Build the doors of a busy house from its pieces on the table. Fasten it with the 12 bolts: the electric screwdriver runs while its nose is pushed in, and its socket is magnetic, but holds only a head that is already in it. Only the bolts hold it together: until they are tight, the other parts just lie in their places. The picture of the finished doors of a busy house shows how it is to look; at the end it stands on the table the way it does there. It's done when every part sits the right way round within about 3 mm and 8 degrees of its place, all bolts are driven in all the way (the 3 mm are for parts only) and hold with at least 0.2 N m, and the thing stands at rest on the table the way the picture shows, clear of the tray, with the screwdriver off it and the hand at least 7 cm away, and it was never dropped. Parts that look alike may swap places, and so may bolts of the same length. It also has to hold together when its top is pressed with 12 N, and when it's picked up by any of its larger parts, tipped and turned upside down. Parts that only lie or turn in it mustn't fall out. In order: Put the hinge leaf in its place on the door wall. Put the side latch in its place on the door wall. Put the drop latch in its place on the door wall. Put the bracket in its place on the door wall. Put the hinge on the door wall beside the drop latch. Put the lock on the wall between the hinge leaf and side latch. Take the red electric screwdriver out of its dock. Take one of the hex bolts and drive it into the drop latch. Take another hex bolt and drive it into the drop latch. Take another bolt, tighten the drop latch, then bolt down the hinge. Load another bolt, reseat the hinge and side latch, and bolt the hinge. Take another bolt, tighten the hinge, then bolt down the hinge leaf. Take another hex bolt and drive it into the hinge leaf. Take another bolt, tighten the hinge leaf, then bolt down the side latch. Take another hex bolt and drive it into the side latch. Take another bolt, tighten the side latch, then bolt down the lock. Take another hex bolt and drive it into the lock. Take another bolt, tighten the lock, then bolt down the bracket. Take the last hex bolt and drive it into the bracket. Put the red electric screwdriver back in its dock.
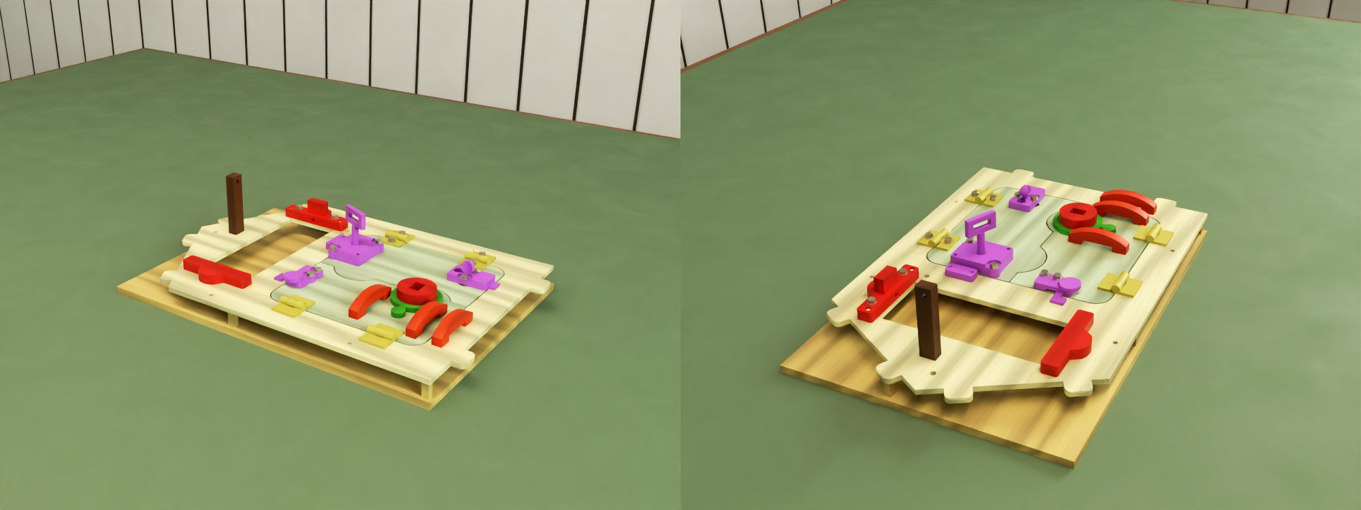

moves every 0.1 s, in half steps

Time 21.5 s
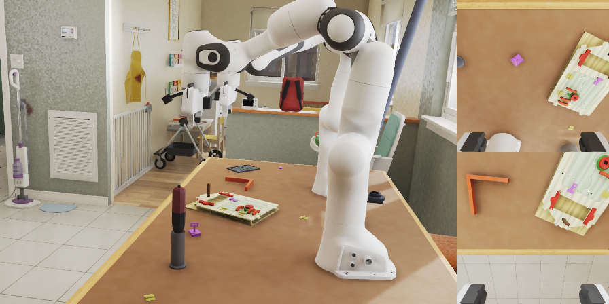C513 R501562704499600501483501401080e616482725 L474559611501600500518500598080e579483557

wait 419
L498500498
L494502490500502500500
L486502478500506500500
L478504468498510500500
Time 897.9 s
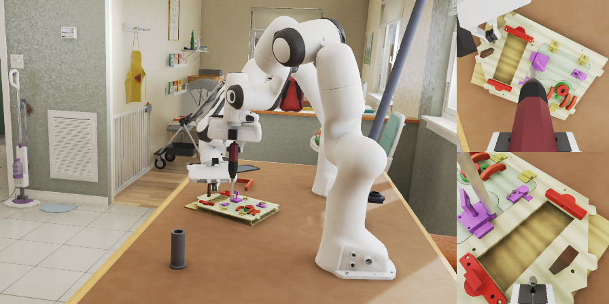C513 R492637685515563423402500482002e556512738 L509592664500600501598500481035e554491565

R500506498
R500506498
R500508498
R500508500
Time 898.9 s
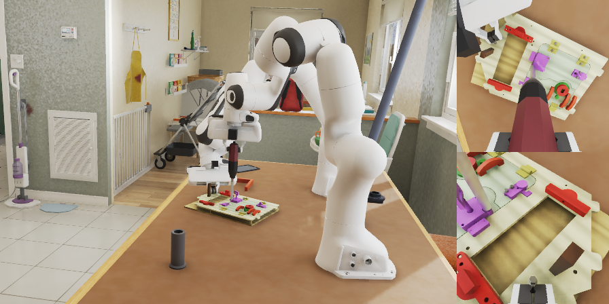C513 R492640685515563424402500482002e554513738 L509592664500600501598500481035e554491565

hold
R500502500
R498502502
R500504502
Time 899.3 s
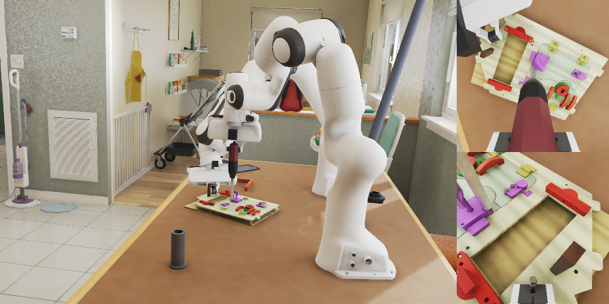C513 R492640685515563424402500482002e554514738 L509592664500600501598500481035e554491565

hold
hold
R500506500
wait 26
L500496500
L500490500
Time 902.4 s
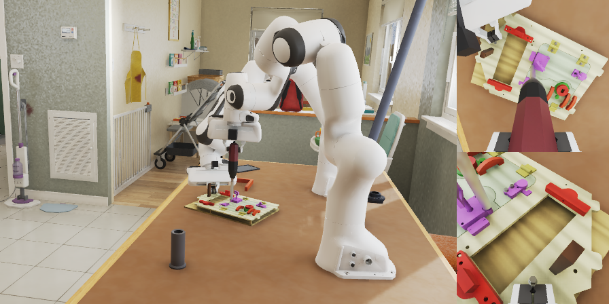C513 R492640685515563423402500481002e554514739 L509592664500600501598500481035e554490565

L498484500
L498482502e500498496
L500484502
L500486502
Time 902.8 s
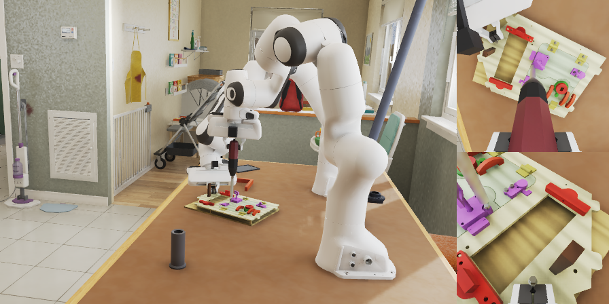C513 R492640685515563423402500481002e554514739 L509589664500600501598500482035e555490565

L500478502
L500472500
R500500502 L500470500
R500494504 L500474498
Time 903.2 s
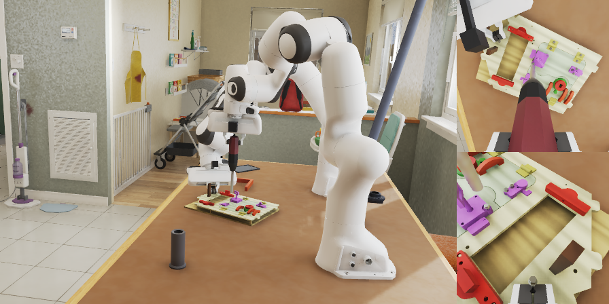C513 R492640685515563424402500482002e554514739 L509584664500600501598500481035e558489564

R500484506 L502478500
R498476510 L500480502
R500468518 L496480510
R502460524498500500500 L492476520
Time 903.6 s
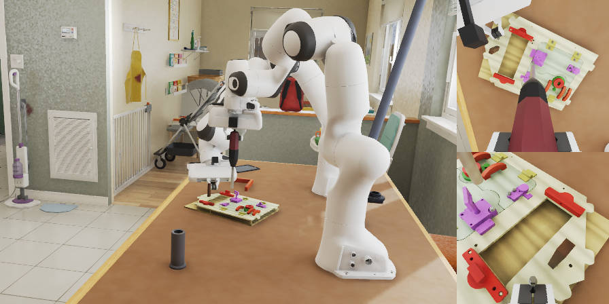C513 R492635687514563424402500482002e557510739 L509580665500600501598500481035e560488565

R504452530482500498500 L486468536
R510452532464500492500 L482460550
R514456536456500490500 L478452564
R516458532456500492500 L478444572
